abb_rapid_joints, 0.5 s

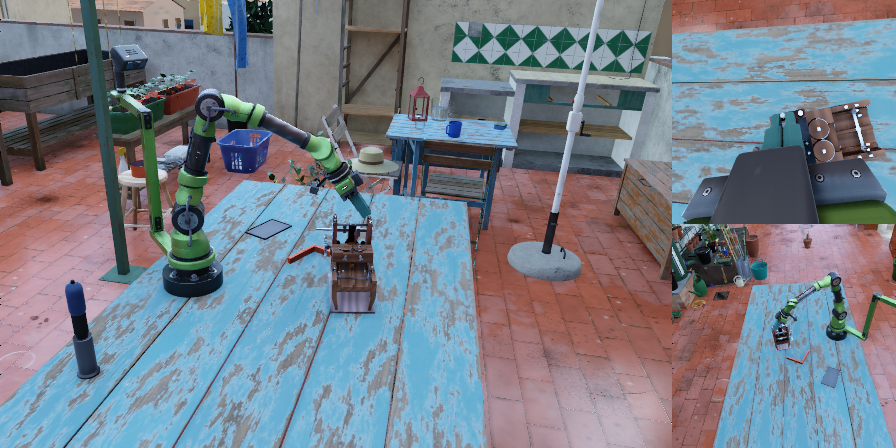R joints 22 9 -5 108 -13 32 3, 431 -237 225, 49 -32 -81, -56 -83 -2, 6. Camera -461 -1364 811, 53 75 -40, 83 -56 4
MoveAbsJ [22.5,9.1,-5.3,107.7,-13.4,32.3,2.7], vmax, fine, tool0;
g_MoveTo 5.8;

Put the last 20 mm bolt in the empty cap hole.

MoveAbsJ [22.5,9.8,-5.4,108.8,-12.9,30.3,3.3], vmax, fine, tool0;
g_MoveTo 0.0;
